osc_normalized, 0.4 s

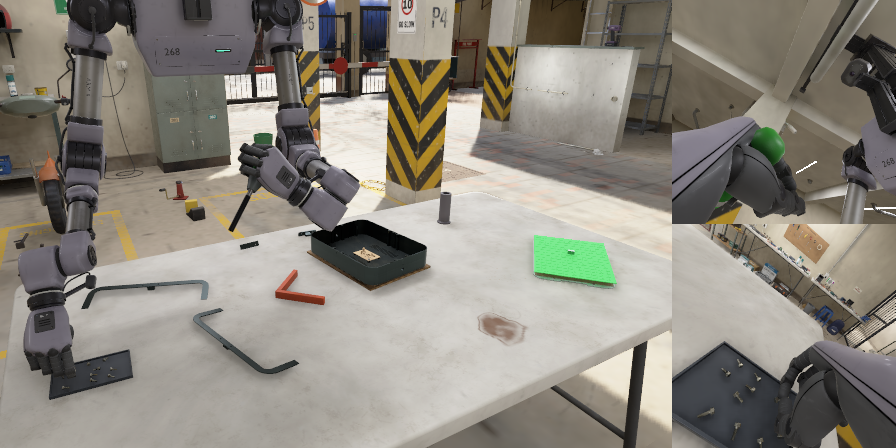R 448 -374 20, 4 0 -100, 100 2 4, 0, tips 15 40 108, 21 51 109, 5 44 66, -12 41 58, -27 39 53. L 359 19 408, -73 -65 19, -52 36 -78, 6, tips 16 -18 127, 19 -34 116, 5 -43 77, -11 -39 75, -26 -36 72. Base. Camera 1377 -208 641, -85 37 -37, 40 91 -1

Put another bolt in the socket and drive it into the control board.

[-0.001, 0.001, 0.027, 0.000, 0.000, 0.000, 1.00, 0.000, 0.000, 0.000, 0.000, 0.000, 0.000, 0.000, 0.000, 0.000, 0.000, 0.000, 0.000, 0.000, 0.000, 0.000, 0.000, 0.000, 0.000, 0.000, 0.000, 0.000, 1.00, 0.000, 0.000, 0.000, 0.000, 0.000, 0.000, 0.000, 0.000, 0.000, 0.000, 0.000, 0.000, 0.000, 0.000, 0.000, 0.000, 0.000, 0.000]
